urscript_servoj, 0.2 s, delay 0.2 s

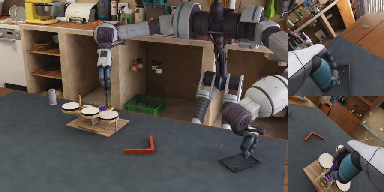R joints 43 77 -9 120 74 -65 13, 628 -418 977, -1 1 -100, 94 34 -1, 25, tips 21 36 153, 34 80 154, 9 82 154. L joints 110 40 -102 74 104 -106 -154, 703 328 789, -2 3 -100, 99 -16 -3, 0, tips 24 -45 133, 27 -72 135, 9 -54 93. Torso joints 419. Base. Camera 2017 472 1547, -84 -41 -37, -44 90 0
servoj([0.7583, 1.3406, -0.1617, 2.0887, 1.2999, -1.1394, 0.2212]) # right
rq_move(202) # right
set_thumb([0.021, 0.036, 0.153]) # right
set_index([0.034, 0.080, 0.154]) # right
set_middle([0.009, 0.082, 0.154]) # right
servoj([1.9191, 0.7000, -1.7881, 1.2994, 1.8077, -1.8565, -2.6802]) # left
rq_move(255) # left
set_thumb([0.024, -0.045, 0.133]) # left
set_index([0.027, -0.072, 0.135]) # left
set_middle([0.009, -0.054, 0.093]) # left
set_torso([0.419])
set_base([0.000, 0.000, 0.0000])

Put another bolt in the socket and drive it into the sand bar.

servoj([0.7595, 1.3414, -0.1609, 2.0898, 1.3007, -1.1406, 0.2220]) # right
rq_move(233) # right
set_thumb([0.023, 0.063, 0.144]) # right
set_index([0.032, 0.071, 0.151]) # right
set_middle([0.009, 0.066, 0.147]) # right
servoj([1.8901, 0.7065, -1.7728, 1.2296, 1.8280, -1.8395, -2.6564]) # left
set_base([0.000, 0.000, 0.0001])
